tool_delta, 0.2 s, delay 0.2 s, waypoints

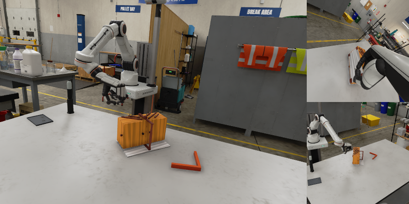R -172 322 915, 17 98 -11, 98 -16 8, 0, tips 24 55 154, 26 76 156, 9 62 101, -14 57 89, -30 56 81. Base. Camera 503, 3 30 95, 100 -10 0

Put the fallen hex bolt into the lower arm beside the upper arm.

R484580505495490468500t500501500i500499501m500500501r500500500l500499501 B500499500
